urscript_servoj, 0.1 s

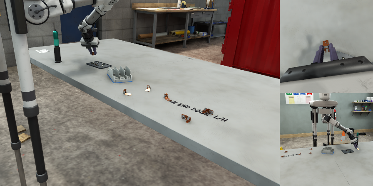R joints 14 105 -120 108 -122 43 79, 735 313 819, 44 30 -84, 57 -82 1, 19. Torso joints 643. Base. Camera -193 -1081 1210, 65 65 -38, 72 -69 4
servoj([0.2462, 1.8342, -2.1001, 1.8846, -2.1324, 0.7592, 1.3723])
rq_move(211)
set_torso([0.643])
set_base([0.000, 0.000, 0.0000])

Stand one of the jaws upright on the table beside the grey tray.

servoj([0.2931, 1.8875, -2.0634, 1.8784, -1.8063, 0.7470, 1.0154])
rq_move(225)
set_torso([0.641])
